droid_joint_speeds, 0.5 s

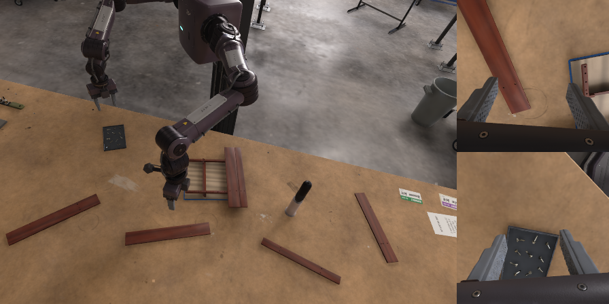R joints 91 1 -109 65 -73 8 60, 531 18 109, 0 0 -100, -100 -9 0, 60. L joints 105 76 -119 65 -78 9 38, 430 610 150, 0 0 -100, -66 -75 0, 78. Torso joints 735. Base. Camera 607 1093 1038, -38 -51 -77, -87 47 12

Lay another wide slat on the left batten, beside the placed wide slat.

[0.00, 0.00, 0.00, 0.00, 0.00, 0.00, 0.00, 0.45, -0.26, -0.31, -0.01, -0.90, 0.00, 0.34, 0.21, 0.29, 0.000, 0.000, 0.000, 0.000]
